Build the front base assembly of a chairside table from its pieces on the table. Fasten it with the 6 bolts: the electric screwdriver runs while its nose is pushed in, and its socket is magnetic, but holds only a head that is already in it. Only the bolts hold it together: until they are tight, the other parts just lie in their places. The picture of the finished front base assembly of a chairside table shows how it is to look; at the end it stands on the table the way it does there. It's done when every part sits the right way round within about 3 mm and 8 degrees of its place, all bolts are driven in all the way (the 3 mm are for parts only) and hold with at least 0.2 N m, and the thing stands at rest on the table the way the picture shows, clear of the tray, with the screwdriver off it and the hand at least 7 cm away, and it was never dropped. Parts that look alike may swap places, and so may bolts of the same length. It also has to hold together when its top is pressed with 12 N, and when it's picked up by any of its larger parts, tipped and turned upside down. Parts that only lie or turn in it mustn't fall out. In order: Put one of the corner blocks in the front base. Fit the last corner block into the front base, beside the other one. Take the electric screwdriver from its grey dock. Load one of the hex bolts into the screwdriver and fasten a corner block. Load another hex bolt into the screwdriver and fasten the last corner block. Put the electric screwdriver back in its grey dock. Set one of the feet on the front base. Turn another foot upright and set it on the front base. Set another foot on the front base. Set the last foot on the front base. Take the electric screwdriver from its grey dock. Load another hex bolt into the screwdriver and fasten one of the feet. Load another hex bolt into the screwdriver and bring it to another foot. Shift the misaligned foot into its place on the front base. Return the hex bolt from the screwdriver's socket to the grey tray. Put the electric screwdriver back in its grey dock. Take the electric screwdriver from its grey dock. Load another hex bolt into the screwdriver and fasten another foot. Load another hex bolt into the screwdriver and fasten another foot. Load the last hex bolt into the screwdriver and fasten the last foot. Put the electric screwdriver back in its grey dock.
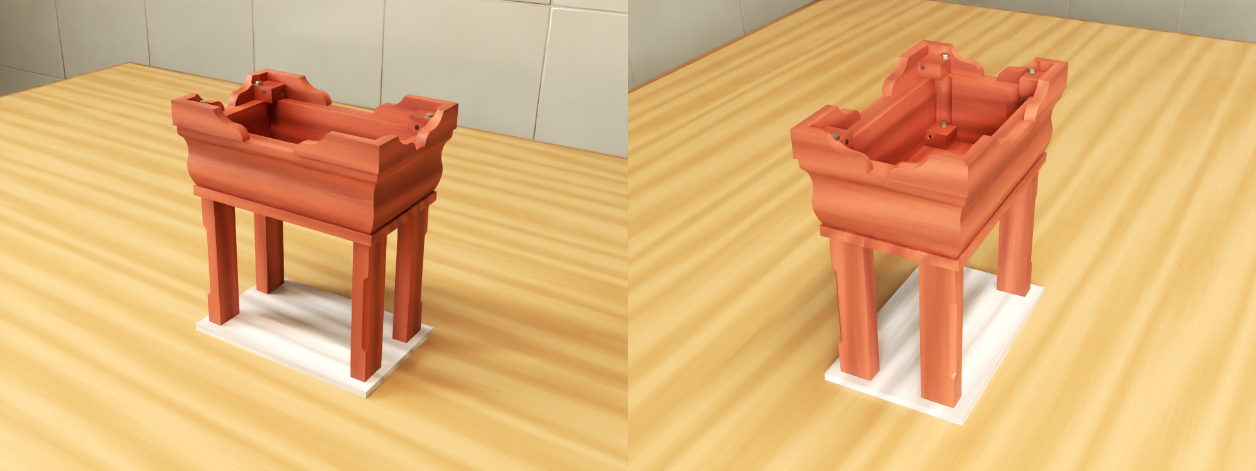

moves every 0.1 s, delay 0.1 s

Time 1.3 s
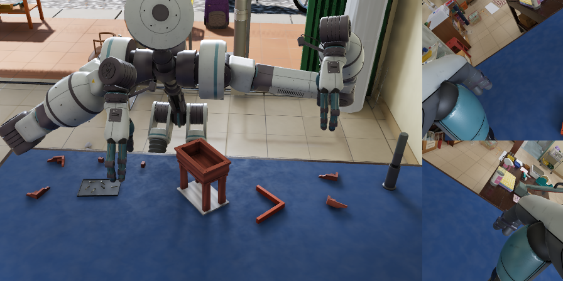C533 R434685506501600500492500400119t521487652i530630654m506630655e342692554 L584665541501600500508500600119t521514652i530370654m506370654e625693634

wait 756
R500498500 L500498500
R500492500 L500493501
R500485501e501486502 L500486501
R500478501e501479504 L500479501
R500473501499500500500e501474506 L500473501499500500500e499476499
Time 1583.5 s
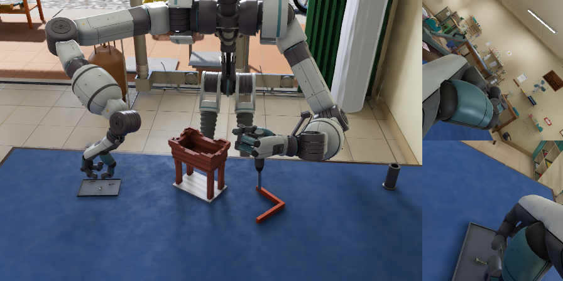C533 R396748567502599489402504517002t524542633i527575636m509554593e358644647 L517678531411496545544510589000t546420626i530448580m508450580e622725628

L537497509499495500500m500500498
L537498509499495501500i500500499
L537498510499495500500t499497499e524499524
L537499511499495500500
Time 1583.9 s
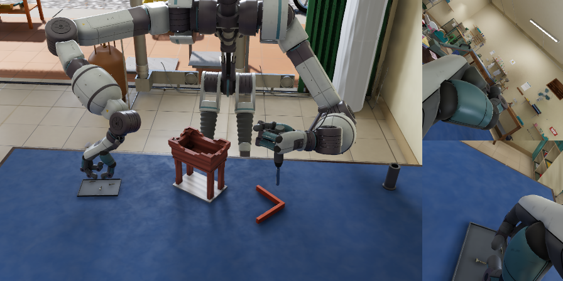C533 R396748567503599489402504517002t524542633i527575636m509554593e358644647 L533677535407495538537511592000t546420626i530448580m508450580e632726637

L537498510499495500500m500499499
L536499510499495500500
L536498509499494500500e521497525
L535498510499494500500t499497497
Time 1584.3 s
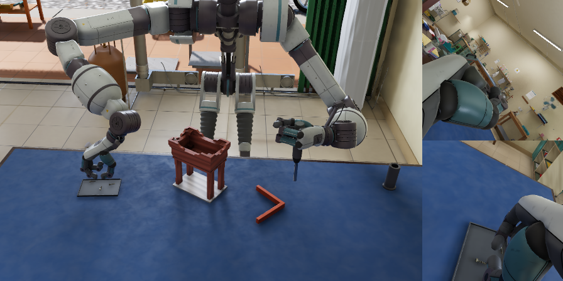C533 R396748566503599489402504517002t524542633i527575636m509554593e358644647 L547677538405495530529513595000t547420627i530448580m508450580e640725648

L536497510499494500500
L536497511499494500500
L537497512499495500500t498497498
L538498512499495500500i499501499m499500499e515496527
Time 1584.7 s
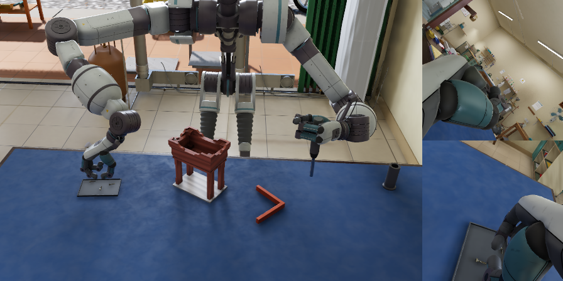C533 R396748566503599489402504517002t524542633i527575636m509554593e358644647 L562676542402494521520514597000t546420626i530448580m508450580e647725659

L537498512499495500500
L536499511499494500500
L536500510499494500500
L537499509499494500500i501501499e510497523
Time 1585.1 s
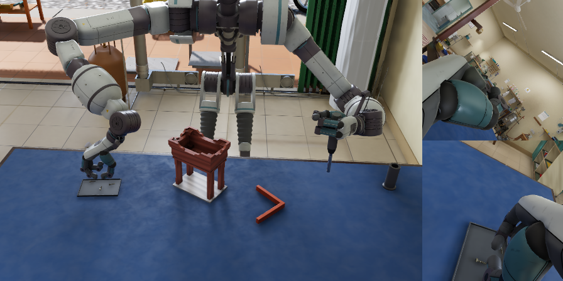C533 R396748567502599489402504517002t524542633i527575636m509554593e358644647 L578675546401494512511515598000t546420626i529448580m507450580e652724670

L537498509499495500500t499497498m501500499
L536498509500495500500
L536498510500495500500i500500499
L536498510499495500500
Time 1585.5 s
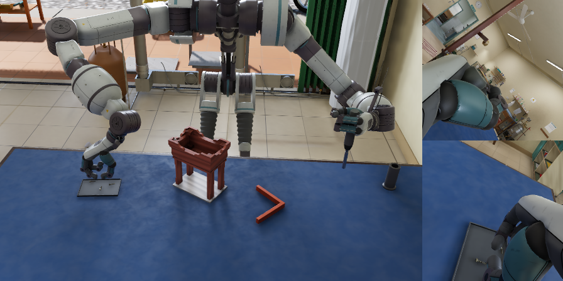C533 R396748566502599489402504517002t524542633i527575636m509554593e358644647 L593675549400493504503516599000t546420626i530448580m508450580e655723679

L536497511499495500500t499497498e506496520
L536498511500495499500
L536497511500495499500
L536498511499495499500
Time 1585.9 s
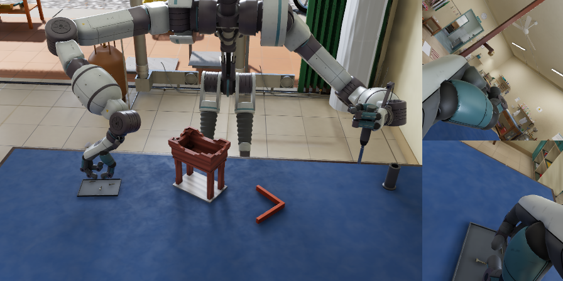C533 R396748567502599489402504517002t524542633i527575636m509554593e358644647 L608674553400493497496516599000t546420626i530448580m508450580e657722688

L536498512499496500500
L536499512500496500500
L536498510500496500500e505496513
L536498509500497499500i501501500
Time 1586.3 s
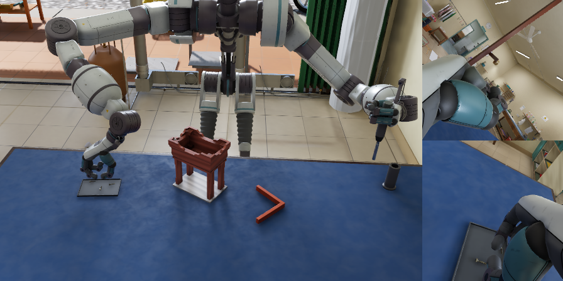C533 R396748566502599489402504517002t524542633i527575636m509554593e358644647 L623674557401492490489517598000t546420626i530448580m508450580e657722694

L537499509500497499500
L536501510500497499500
L534504509500497499500t499497498
L529507508499498499500i500500499
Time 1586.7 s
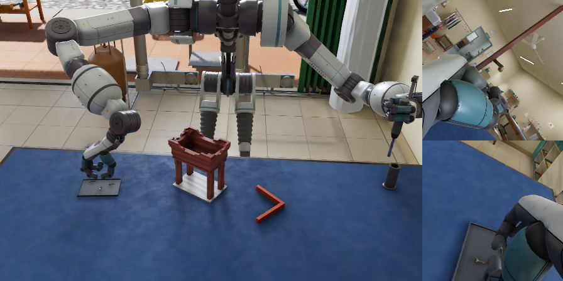C533 R396748566502599489401504517002t524542633i527575636m509554593e358644647 L637674560401492486484517597000t547420626i530448580m508450580e658722697

L519512505m500500498e499500504
L508514502
L501510500
L500504500
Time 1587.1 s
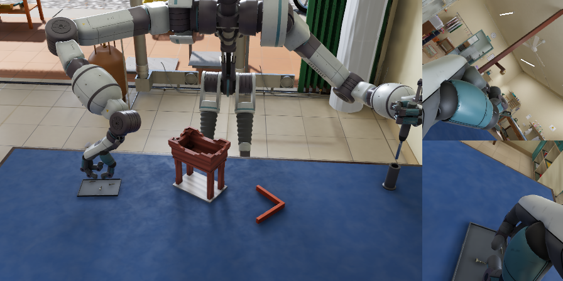C533 R396748567502599489402504517002t524542633i527575636m509554593e358644647 L643679561401492485484518597000t547420626i530448580m508450580e657723698

hold
hold
Lm500499499
hold
hold
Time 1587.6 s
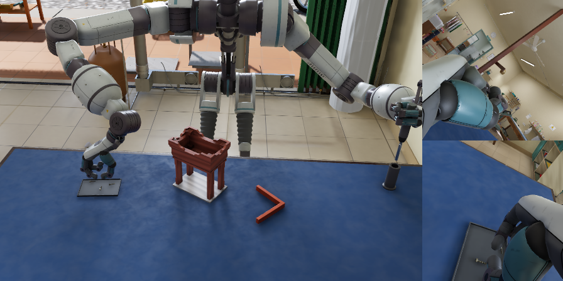C533 R396748567502599489402504517002t524542633i527575636m509554593e358644647 L643679562401492485484518597000t547420626i530448580m508450580e657723698

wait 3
Lm499500499
hold
Li500501500
hold
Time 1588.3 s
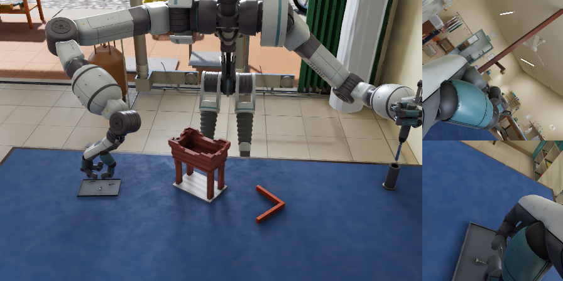C533 R396748566502599489402504517002t524542633i527575636m509554593e358644647 L643679562401492485484518597000t547420626i530448580m507450580e657723698

hold
Lm501499499
hold
L500502500
L501506501500499500500i500500499m500500499
L502511501499499500500
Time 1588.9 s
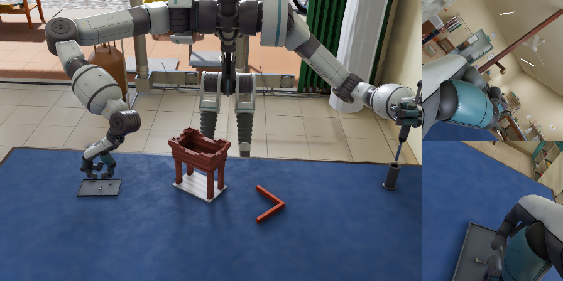C533 R396748567502599489402504517002t524542633i527575636m509554593e358644647 L643680561401492485484518597000t547420626i530448580m508450580e656723698

L501516500
L500520500
L501524500
L501527500
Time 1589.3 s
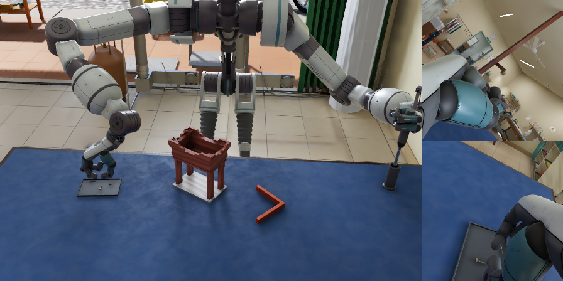C533 R396748566502599489402504517002t524542633i527575636m509554593e358644647 L643687562402491484483519597000t547420626i530448580m508450580e652727698

L500527500e494505500
L499526500
L500525500
L500523499
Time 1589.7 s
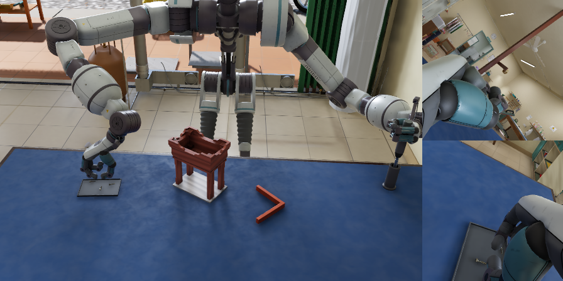C533 R396748566502599489401504517002t524542633i527575636m509554593e358643647 L643698562402491484483519597000t547420626i530448580m508450580e649730698

L500518499
L499511500
hold
L500500501
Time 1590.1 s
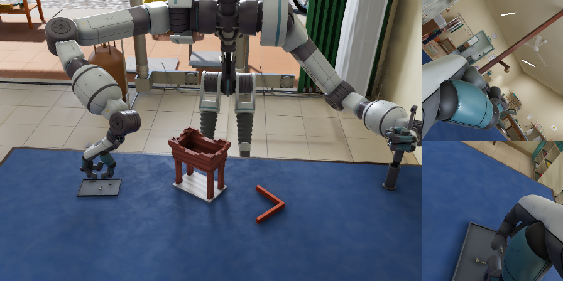C533 R396748566502599489401504517002t524542633i527575636m509554593e358643647 L644705561402491484483519597000t547420626i530448580m508450580e647732697

hold
hold
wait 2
L499501500
L499503500
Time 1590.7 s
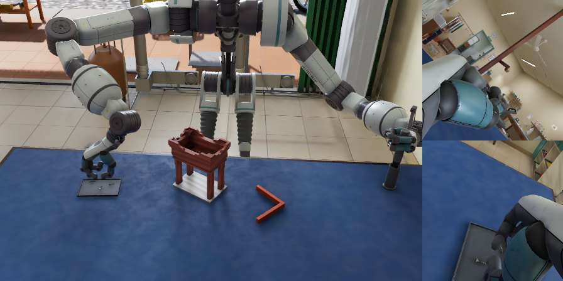C533 R396748566502599489402504517002t524542633i527575636m509554593e358643647 L644705562402491484483519597000t547420626i530448580m508450580e647732697

L500505500t500498498
L500505500
L500504500
L500504500
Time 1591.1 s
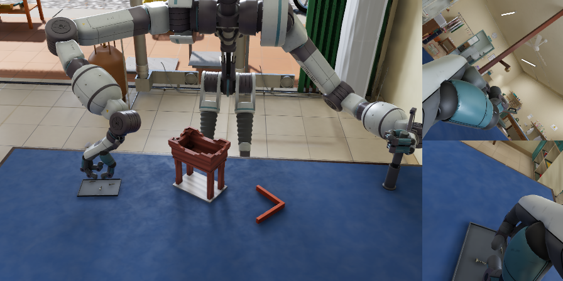C533 R396748566502599489402504517002t524542633i527575636m509554593e358643647 L643707562402491484483519597000t547420626i530448580m508450580e646733697

L500503500
L500503500
L500502500i500501499
L499502500
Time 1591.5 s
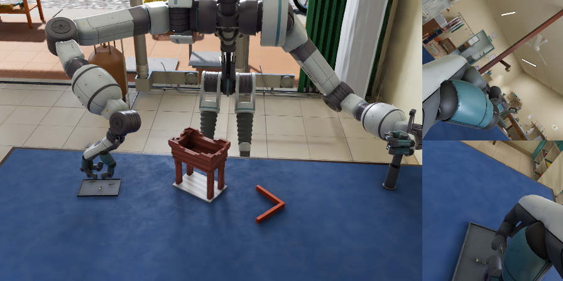C533 R396748567502599489402504517002t524542633i527575636m509554593e358643647 L644708562402491484483519597000t547420626i530448580m508450580e646733697

hold
Lt499497498
hold
hold
L500501500
Lt499497499
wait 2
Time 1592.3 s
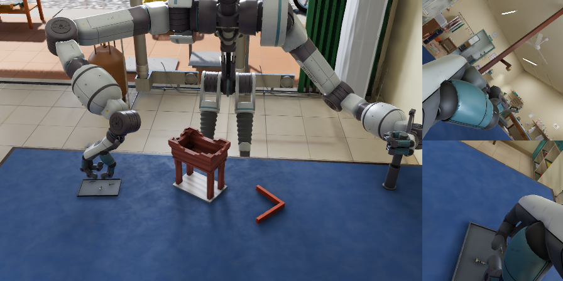C533 R396748567502599489402504517002t524542633i527575636m509554593e358643647 L643709562402493484483519597000t547420626i530448580m508450580e646733697

Li500500499
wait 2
Lt499497498
Lt499502502i500503505m500500501
Lt498515513i500508529m500502512
Lt490547528i501486563m499487549
Lt479575524i502440572m499448569
Lt476568510i503423550m498422556
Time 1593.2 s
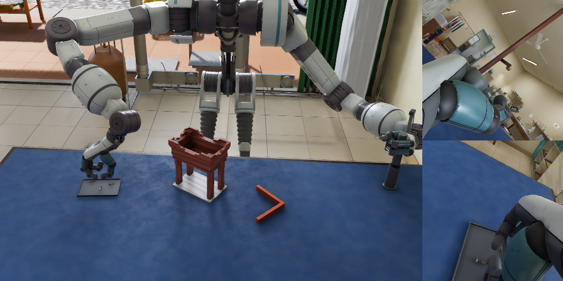C533 R396748567502599489402504517002t524542633i527575636m509554593e358643647 L643709562402492484483519597000t545453650i530450626m508448614e646733697

Lt484548497i499440511m499434524
Lt492522495i498475497
Li498488496m500488499
hold
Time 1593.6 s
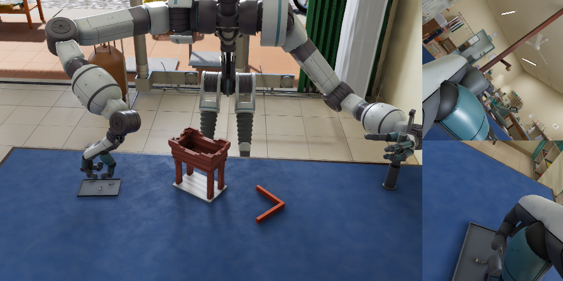C533 R396748567502599489402504517002t524542633i527575636m509554593e358643647 L643709562402492484483519597118t523513652i530376655m506373655e646733697

hold
hold
L507499501
L517497503
L520486503e514489499
